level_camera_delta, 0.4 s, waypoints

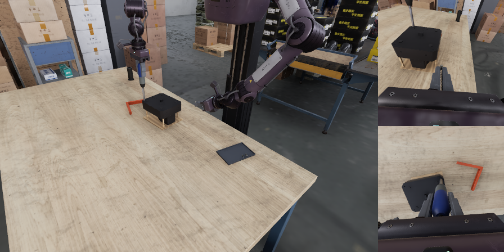R -234 373 1032, -1 100 1, -63 -1 77, 30. L 48 510 968, -69 41 59, 65 -1 76, 2. Base. Camera 1394, 1 55 83, 100 -1 0

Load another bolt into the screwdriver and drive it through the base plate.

R501498503497500500470 L500500500500500500503 B500500500
